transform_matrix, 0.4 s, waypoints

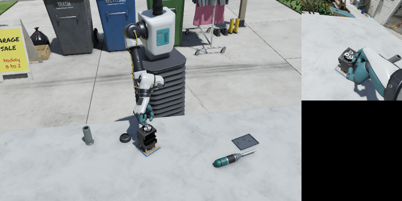R 561 -302 891, 32 19 -93, 50 -86 0, 9, tips 18 30 106, 17 65 108, 6 43 74, -10 40 66, -21 39 60. Base. Camera 1513 -626 1750, -77 28 -58, 38 92 -6
matrix: 0.803 0.503 0.320 0.561 0.466 -0.864 0.190 -0.302 0.372 -0.003 -0.928 0.891; gripper: 0.009; thumb: 0.018 0.030 0.106; index: 0.017 0.065 0.108; middle: 0.006 0.043 0.074; ring: -0.010 0.040 0.066; little: -0.021 0.039 0.060
base: 0.000 0.000 0.000

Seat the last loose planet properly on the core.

matrix: 0.803 0.503 0.321 0.565 0.466 -0.864 0.189 -0.305 0.372 -0.002 -0.928 0.892; index: 0.017 0.064 0.107; little: -0.021 0.040 0.059
base: 0.000 0.000 -0.001
